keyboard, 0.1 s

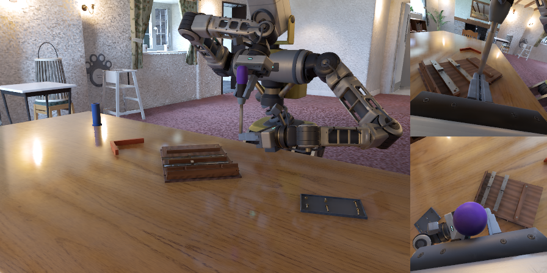R 111 151 1062, -38 86 -34, -66 0 75, 29. L 119 283 1055, -79 16 60, 60 0 80, 2. Base. Camera 1151, 0 26 97, 100 0 0

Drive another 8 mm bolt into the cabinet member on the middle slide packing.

R> x29 L> f2 x2
